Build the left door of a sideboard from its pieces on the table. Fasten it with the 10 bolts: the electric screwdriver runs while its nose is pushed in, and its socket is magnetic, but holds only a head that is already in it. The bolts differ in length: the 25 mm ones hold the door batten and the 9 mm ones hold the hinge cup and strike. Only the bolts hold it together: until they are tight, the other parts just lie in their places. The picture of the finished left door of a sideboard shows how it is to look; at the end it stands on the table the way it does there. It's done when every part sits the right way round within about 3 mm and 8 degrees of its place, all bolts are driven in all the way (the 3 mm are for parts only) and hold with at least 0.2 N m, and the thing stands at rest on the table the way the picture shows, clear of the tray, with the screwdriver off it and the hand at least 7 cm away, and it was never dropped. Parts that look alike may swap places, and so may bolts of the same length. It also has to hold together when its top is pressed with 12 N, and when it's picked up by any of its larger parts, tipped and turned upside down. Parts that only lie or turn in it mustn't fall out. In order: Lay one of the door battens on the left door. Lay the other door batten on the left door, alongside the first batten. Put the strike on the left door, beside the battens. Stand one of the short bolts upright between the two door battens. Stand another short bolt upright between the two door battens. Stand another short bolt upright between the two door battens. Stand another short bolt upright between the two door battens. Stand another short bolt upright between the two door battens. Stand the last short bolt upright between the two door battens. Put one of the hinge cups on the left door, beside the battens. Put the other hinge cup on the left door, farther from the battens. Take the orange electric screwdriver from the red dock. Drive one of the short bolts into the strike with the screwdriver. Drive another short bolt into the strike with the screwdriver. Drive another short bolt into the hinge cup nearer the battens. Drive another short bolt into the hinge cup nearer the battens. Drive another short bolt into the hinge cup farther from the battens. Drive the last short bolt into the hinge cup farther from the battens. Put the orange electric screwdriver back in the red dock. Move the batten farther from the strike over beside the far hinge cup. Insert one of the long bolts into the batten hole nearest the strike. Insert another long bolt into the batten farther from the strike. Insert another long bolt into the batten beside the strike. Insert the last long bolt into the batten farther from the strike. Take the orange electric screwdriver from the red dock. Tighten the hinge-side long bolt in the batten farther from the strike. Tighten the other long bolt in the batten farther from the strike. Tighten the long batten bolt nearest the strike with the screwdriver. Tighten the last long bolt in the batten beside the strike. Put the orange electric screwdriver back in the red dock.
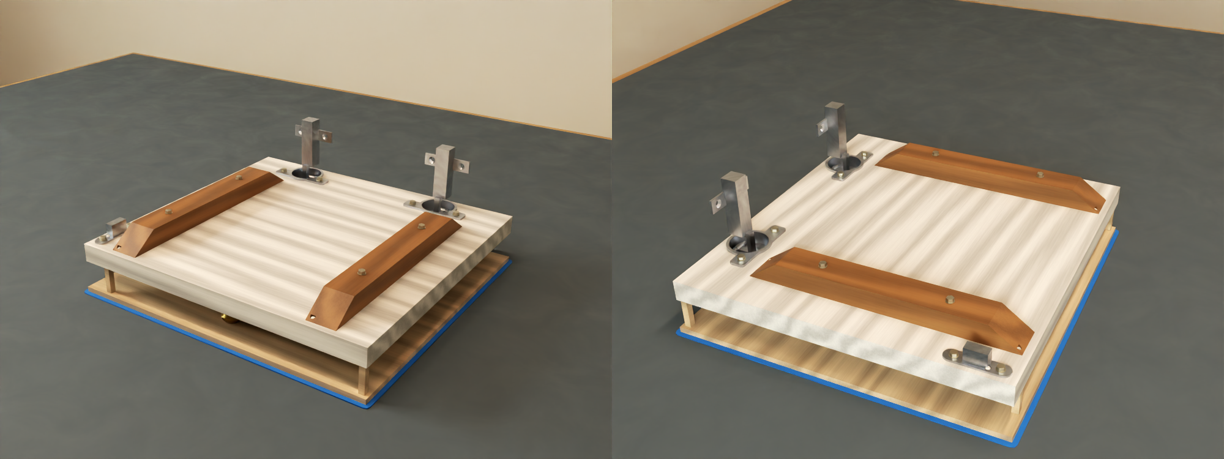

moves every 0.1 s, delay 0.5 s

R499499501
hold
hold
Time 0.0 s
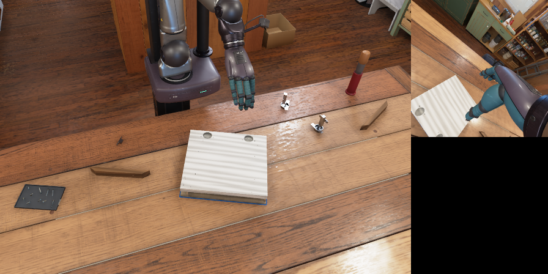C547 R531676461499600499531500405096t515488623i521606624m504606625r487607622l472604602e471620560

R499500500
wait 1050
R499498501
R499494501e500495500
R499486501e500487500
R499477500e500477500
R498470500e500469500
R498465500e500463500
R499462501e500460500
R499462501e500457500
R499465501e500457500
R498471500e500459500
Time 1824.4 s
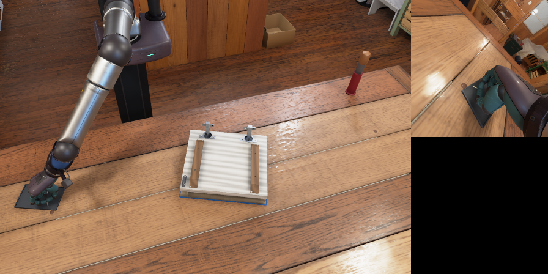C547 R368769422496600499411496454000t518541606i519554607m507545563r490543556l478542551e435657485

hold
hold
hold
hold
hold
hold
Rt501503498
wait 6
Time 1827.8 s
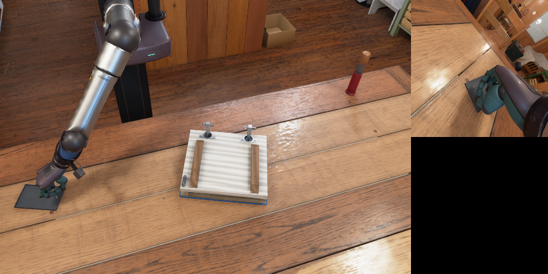C547 R382758425492599506419497441000t518540606i519554607m507545565r490542558l478541553e445645490

R559490513509480509500
R559490513509480509500e534491528
R559489514508480509500
R560490514507481510500
R561491514506481510500
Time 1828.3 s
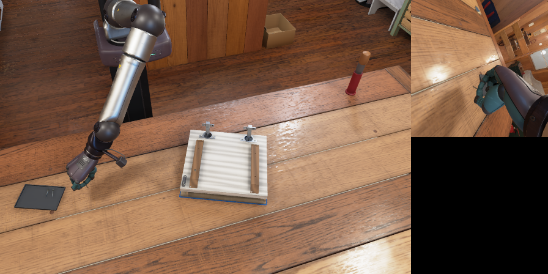C547 R406753431477596517440499420000t518540606i519554607m507544567r490542560l479540554e463639500

R561492514506481511500
R561493515505481511500
R561493514504480512500m500500501r500500501
R561492514503480512500
R561492515503480512500
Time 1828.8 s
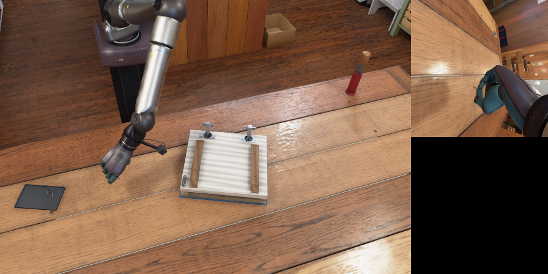C547 R432748437458589517466502406000t518540606i519554607m507543567r490542560l478540554e479637514

R563492516502481512500
R564492517501481512500
R565492518500481512500e519508535
R563492517499480512500
R562492517498480512500
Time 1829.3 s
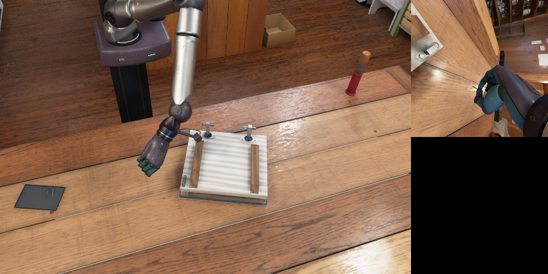C547 R458745443439579507494504400000t518540606i519554607m507543568r490542561l478540554e492638530

R562493518497480512500
R563495519496481511500
R563496519495481511500
R562496518495481511500
R562496518494480511500
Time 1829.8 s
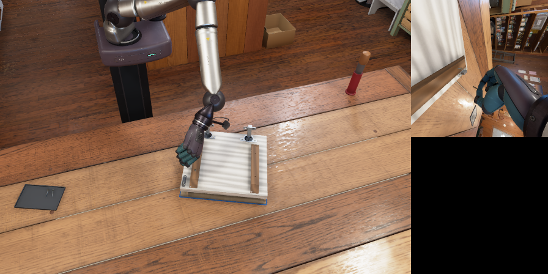C547 R488740450426565484525505403000t518540606i519553607m507543568r490542561l478540554e500642546

R563497518493480511500
R564498518492481510500
R563500518491481509500
R560503518491482508500
R554508517492484507500
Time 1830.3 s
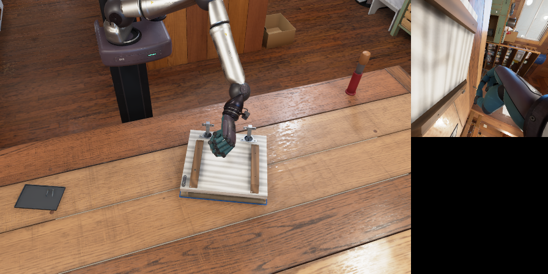C547 R516738457424550457551505414000t518540606i519553607m507543568r490542561l478540554e505650559

R543514513494489504500
R529518507496493502500
R515519504
R505517502
R500515501
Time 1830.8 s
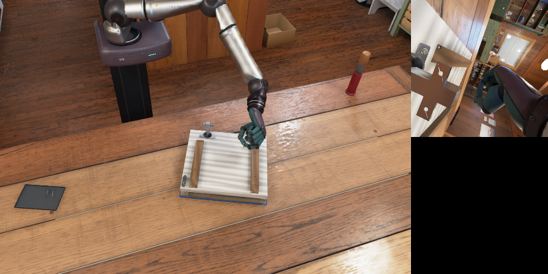C547 R541739463432535435570503429000t518540606i519553607m507543568r490542561l478540554e508663568

R499513500
hold
R499503501
hold
hold
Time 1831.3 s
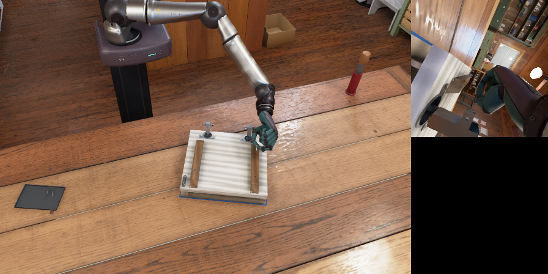C547 R549747465436531430574502433000t518540606i519553607m507543568r490542561l478540554e509673567

hold
hold
hold
hold
hold
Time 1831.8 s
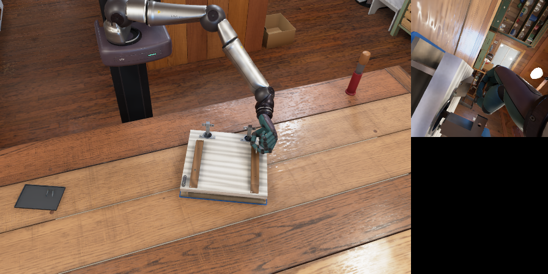C547 R549749465436531430574502433000t518540606i519553607m507543568r490542561l478540554e509675567

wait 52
Rt499501500
hold
hold
hold
Rt500501500
hold
hold
hold
hold
hold
